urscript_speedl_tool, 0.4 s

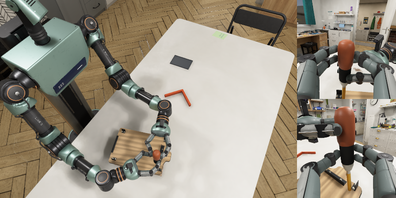R -15 883 264, 92 2 38, 38 -2 -92, 24, tips 0 -20 145, 12 22 146, -12 22 146. L -8 833 273, -20 -4 -98, -98 0 20, 28, tips 0 21 144, 12 -23 146, -12 -23 146. Base. Camera 1088, -4 83 56, 100 5 0

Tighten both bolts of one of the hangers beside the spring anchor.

speedl(in_tool([0.003, 0.000, 0.000, 0.00, 0.00, 0.00]), a=5) # right
rq_move(175) # right
set_thumb([0.000, -0.028, 0.001]) # right
set_index([0.000, 0.021, 0.001]) # right
set_middle([0.000, 0.022, 0.001]) # right
speedl(in_tool([0.000, 0.000, 0.000, 0.00, 0.00, 0.00]), a=5) # left
rq_move(229) # left
set_thumb([0.000, 0.000, 0.000]) # left
set_index([0.000, 0.000, 0.000]) # left
set_middle([0.000, 0.000, 0.000]) # left
set_base([0.000, 0.000, 0.000])
